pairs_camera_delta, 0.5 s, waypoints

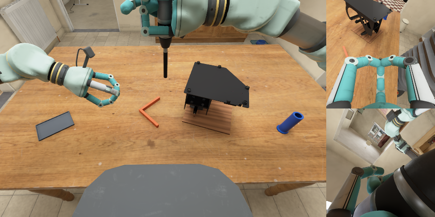R -73 -182 280, -100 1 0, 1 87 -50, 2, tips 0 0 136, -4 -3 82, 14 -16 79. L -139 -44 486, 85 30 43, 43 6 -90, 0, tips 0 8 131, 6 -4 131, -7 -4 130. Base. Camera 599, 0 -63 -77

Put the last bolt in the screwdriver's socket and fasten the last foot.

R: position x=-4 y=+5 z=+7 rotation rx=+0.0 ry=+0.2 rz=-0.2 grip=+1 thumb thumb_x=+0 thumb_y=+0 thumb_z=+0 index index_x=+13 index_y=+21 index_z=-59 middle middle_x=-35 middle_y=+18 middle_z=-58 | L: position x=+105 y=-23 z=-33 rotation rx=+19.8 ry=+24.6 rz=-9.1 thumb thumb_x=+0 thumb_y=-1 thumb_z=+0 index index_x=-4 index_y=+2 index_z=-3 middle middle_x=+3 middle_y=+2 middle_z=-1 | base forward=+0 left=+0 turn_left=+0.0
